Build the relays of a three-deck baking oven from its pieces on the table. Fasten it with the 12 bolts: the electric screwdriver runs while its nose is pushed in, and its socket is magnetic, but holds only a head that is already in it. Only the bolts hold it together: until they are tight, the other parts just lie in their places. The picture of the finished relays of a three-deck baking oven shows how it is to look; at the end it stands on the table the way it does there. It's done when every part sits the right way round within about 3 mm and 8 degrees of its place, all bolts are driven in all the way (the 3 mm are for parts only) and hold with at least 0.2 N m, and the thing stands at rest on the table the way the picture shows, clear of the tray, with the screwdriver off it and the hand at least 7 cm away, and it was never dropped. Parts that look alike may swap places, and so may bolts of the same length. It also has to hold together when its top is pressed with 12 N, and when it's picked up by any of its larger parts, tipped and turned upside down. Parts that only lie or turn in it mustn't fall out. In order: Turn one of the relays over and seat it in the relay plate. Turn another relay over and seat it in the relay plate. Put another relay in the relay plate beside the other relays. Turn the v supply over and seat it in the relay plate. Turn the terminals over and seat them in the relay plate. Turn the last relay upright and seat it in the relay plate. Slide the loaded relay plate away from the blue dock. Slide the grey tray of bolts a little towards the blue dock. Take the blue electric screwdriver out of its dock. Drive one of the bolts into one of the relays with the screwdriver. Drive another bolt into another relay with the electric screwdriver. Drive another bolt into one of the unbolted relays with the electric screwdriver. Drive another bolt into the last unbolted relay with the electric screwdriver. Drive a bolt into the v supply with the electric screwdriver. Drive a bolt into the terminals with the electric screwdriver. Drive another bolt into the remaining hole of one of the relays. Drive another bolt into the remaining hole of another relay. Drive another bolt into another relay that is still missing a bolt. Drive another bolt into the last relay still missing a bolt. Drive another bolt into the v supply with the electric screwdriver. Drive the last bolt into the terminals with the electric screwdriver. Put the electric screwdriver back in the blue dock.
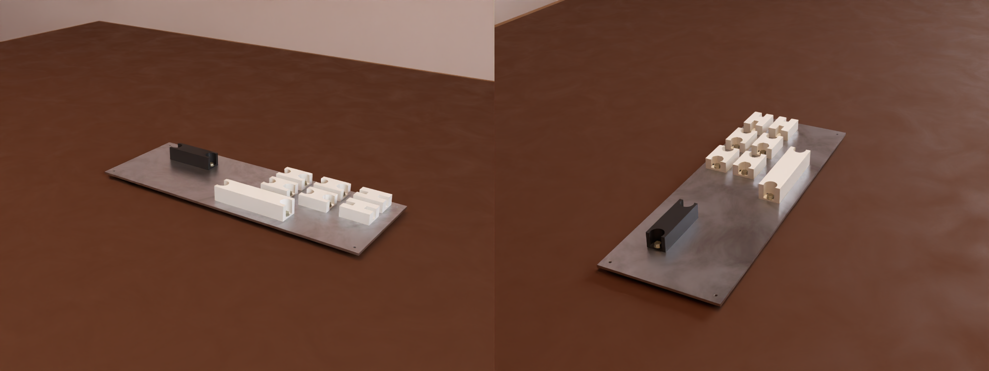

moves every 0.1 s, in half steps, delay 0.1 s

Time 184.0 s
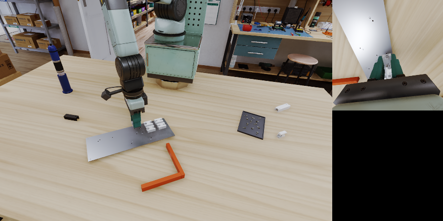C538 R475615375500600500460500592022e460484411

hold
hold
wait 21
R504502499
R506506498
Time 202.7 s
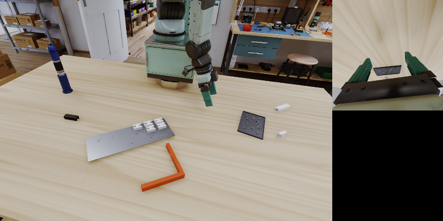C538 R557607410537591484540500592091e526473406

R606502515493526488500
R607500513493526488503
R606500509493526488500
R605498505491526488500
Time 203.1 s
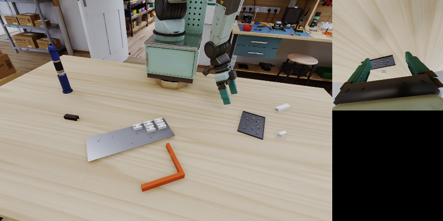C538 R581607413541586471557500582094e547478412

R604498503491524490500
R606498503491524490500e571520547
R604498503489526490500
R600498502490524492500
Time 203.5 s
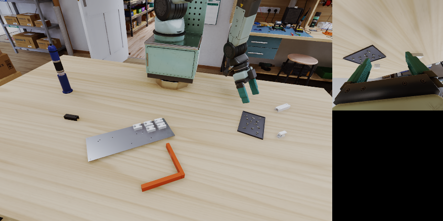C538 R604607414541581457572500569094e563482422

R604498503490524492500
R602500502490526492500e557536551
R602500502488526493500
R587506501490520494500
